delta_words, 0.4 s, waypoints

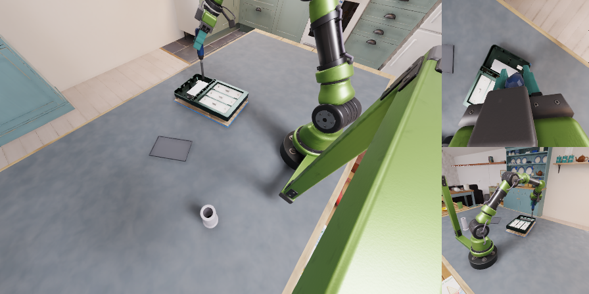R -98 313 722, -51 86 -3, -8 -1 100, 34. Camera 533, 0 84 55, 100 0 0

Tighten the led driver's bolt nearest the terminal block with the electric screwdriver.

R left 11 down 1 near 3 close 34
